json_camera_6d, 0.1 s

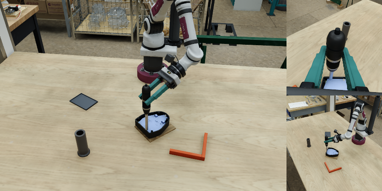R 7 12 982, -74 66 -10, -54 -50 68, 31. Camera 795, 0 -80 -60
{"arm": {"position": [0.007, 0.012, 0.982], "rotation": [-0.403, -0.555, -0.728, -0.537, -0.501, 0.679], "gripper": 0.031}}

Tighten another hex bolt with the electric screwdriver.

{"arm": {"position": [0.007, 0.015, 0.984], "rotation": [-0.406, -0.553, -0.728, -0.537, -0.500, 0.680], "gripper": 0.000}}
